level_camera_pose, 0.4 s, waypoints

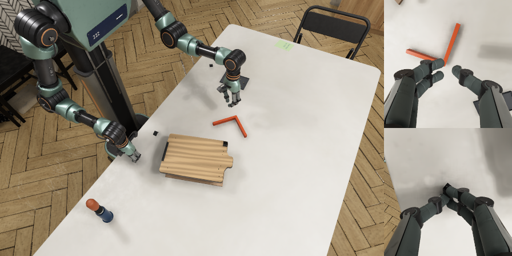R -333 1065 553, 9 100 2, 85 -7 -51, 0, tips 0 -7 145, 12 5 147, -12 4 146. L 131 942 776, -3 100 -9, -57 6 82, 12, tips 0 15 146, 12 -14 146, -12 -14 147. Base. Camera 1088, -4 83 56, 100 5 0
R417766388509600502585493449000t500500500i500500500m500500500 L533735444497600491443506582012t500500500i500500500m500500500 B500500500

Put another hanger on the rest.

R417755388509600503586493450000t500502499i500498499m500498500
